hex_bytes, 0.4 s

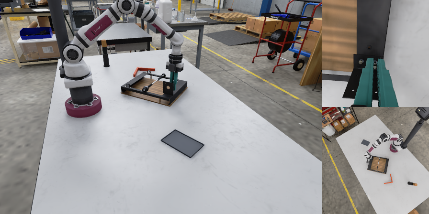R 70 500 1023, -5 100 -8, 89 0 -46, 6. Camera 575, 1 52 86, 100 -1 0

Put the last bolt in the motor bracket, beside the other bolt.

7F27F784F800800800EFF
